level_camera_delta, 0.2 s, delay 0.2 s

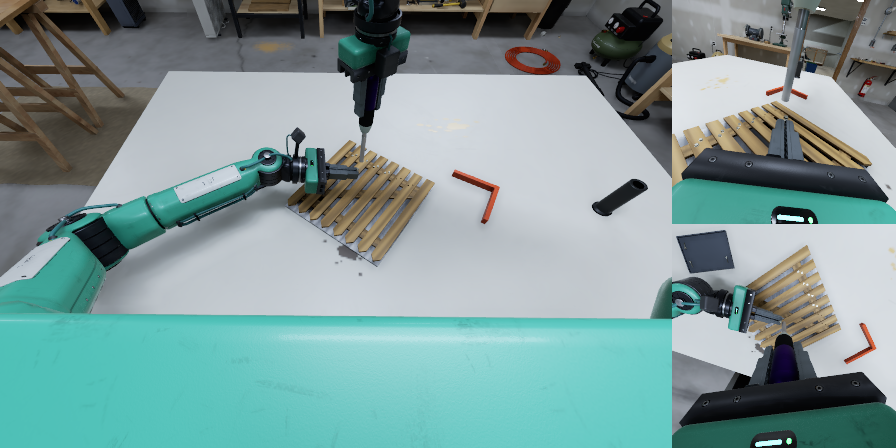R 61 319 461, 0 100 0, 83 -1 55, 29. L 43 504 455, 98 18 7, 7 0 -100, 2. Base. Camera 609, 0 86 52, 100 0 0

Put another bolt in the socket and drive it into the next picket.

R493508494500488500471 L500499500500500499498 B500500500
